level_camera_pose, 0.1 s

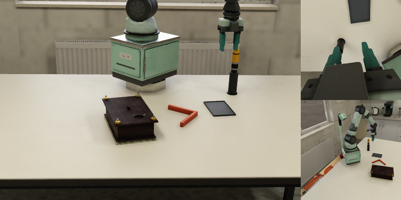R 338 466 1753, 1 100 -1, -98 1 -22, 50. Camera 710, 1 38 93, 100 -2 0
R585616688501600499402501478050

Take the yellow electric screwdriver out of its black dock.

R592614699500600500401500487050
